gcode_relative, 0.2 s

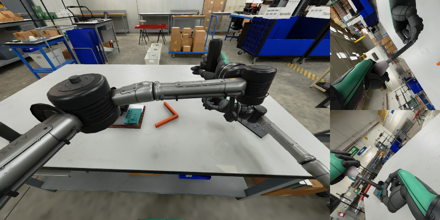R 567 -149 125, -34 94 7, 94 34 0, 0, tips 17 40 106, 20 52 108, 6 44 69, -10 41 62, -22 40 56. L 599 -96 255, 65 74 -19, -74 67 7, 0, tips 16 -62 116, 22 -47 118, 5 -32 116, -10 -38 76, -22 -36 73. Base. Head 2 29. Camera 201 2 431, 72 2 -69, 3 -100 -1

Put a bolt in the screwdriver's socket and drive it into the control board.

T2 G91 G1 X1.2 Y-0.7 Z-0.1 A0.4 B-0.3 C-1.3 S0.6
